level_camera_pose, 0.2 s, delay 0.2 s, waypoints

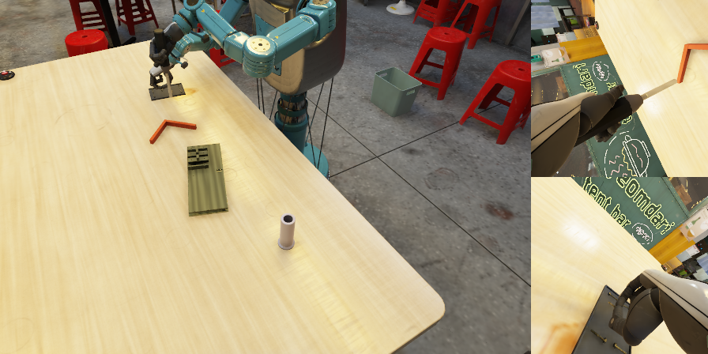R -444 803 1340, -6 100 2, -97 -5 -23, 0, tips 18 39 106, 20 52 108, 7 45 63. L -332 533 1022, -11 52 -85, 96 -15 -22, 0, tips 65 -96 79, 21 -37 81, 5 -34 71. Base. Camera 833, 0 71 71, 100 -1 0
R389701585494600502403495477000t500500500i500500500m500500500 L417633505489552415596485478000t500500500i500500500m500500500 B500500500

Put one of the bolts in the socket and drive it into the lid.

R393697582483598511409489460000t500503499i501497498 L416629505483556419594484469000t500501501i501500493m500497492
